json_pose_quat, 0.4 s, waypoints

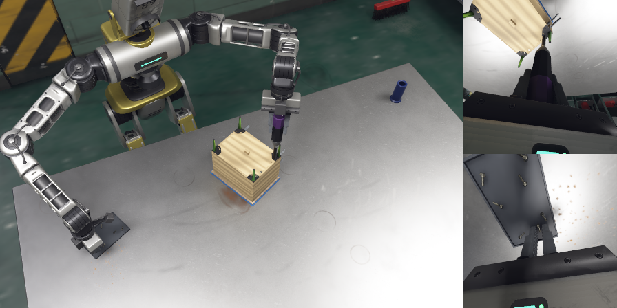R 442 -425 775, -1 0 -100, 98 21 -1, 11. L 531 221 1075, 25 -19 -95, 62 78 0, 34. Base. Camera 1176 -326 2148, -49 29 -82, 52 85 -1
{"right": {"position": [0.442, -0.425, 0.775], "rotation": [0.001, -0.627, -0.779, 0.003], "gripper": 0.011}, "left": {"position": [0.531, 0.221, 1.075], "rotation": [0.149, 0.325, 0.933, -0.050], "gripper": 0.034}, "base": [0.000, 0.000, 0.000]}

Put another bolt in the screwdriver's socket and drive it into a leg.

{"right": {"position": [0.442, -0.425, 0.774], "gripper": 0.000}, "left": {"position": [0.532, 0.221, 1.074], "rotation": [0.147, 0.325, 0.933, -0.048], "gripper": 0.024}}
